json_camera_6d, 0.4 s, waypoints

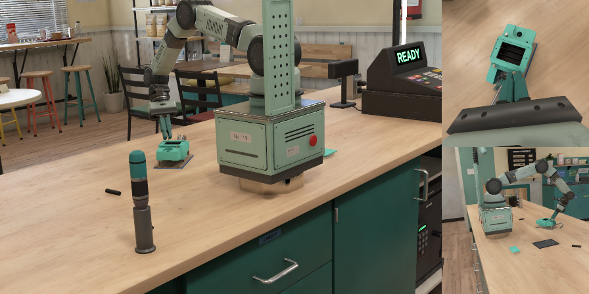R -188 -42 2021, 21 93 -30, -95 12 -29, 6. Camera 552, -5 -97 -26
{"arm": {"position": [-0.188, -0.042, 2.021], "rotation": [0.235, -0.342, -0.910, -0.949, 0.120, -0.290], "gripper": 0.006}}

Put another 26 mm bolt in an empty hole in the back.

{"arm": {"position": [-0.187, -0.039, 2.021], "rotation": [0.235, -0.342, -0.910, -0.949, 0.120, -0.290], "gripper": 0.000}}
